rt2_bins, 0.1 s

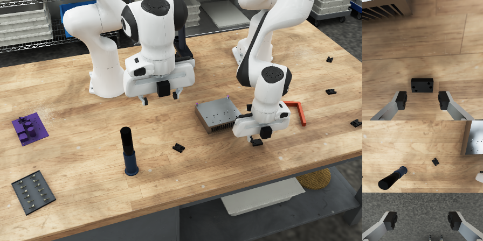R 556 -250 299, 0 0 -100, 0 100 0, 80. L 568 106 37, 0 0 -100, 7 100 0, 49. Camera 1307 -427 917, -70 22 -68, 30 95 0

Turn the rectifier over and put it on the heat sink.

0 128 128 128 128 128 128 0 128 127 124 128 128 128 98
